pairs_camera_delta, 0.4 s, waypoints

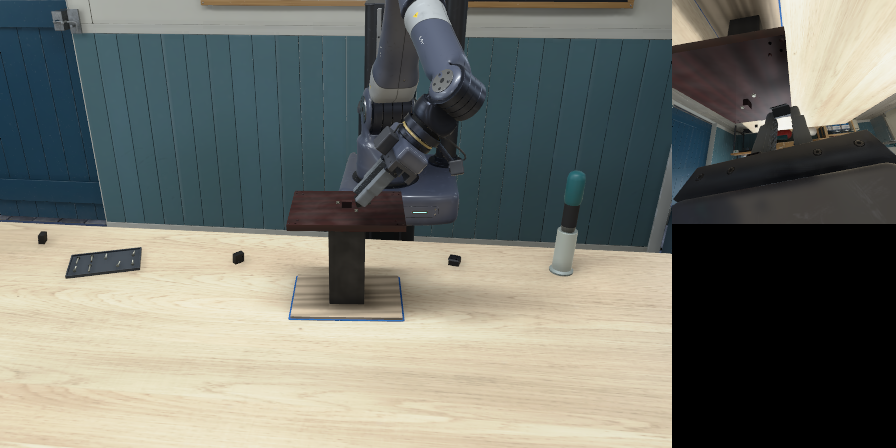R 46 -51 1048, -64 69 34, 9 51 -86, 22. Base. Camera 649, -1 -90 -43

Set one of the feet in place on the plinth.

position x=-90 y=+9 z=+4 rotation rx=-4.2 ry=-1.4 rz=+13.7 grip=-22 | base forward=+0 left=+0 turn_left=+0.0
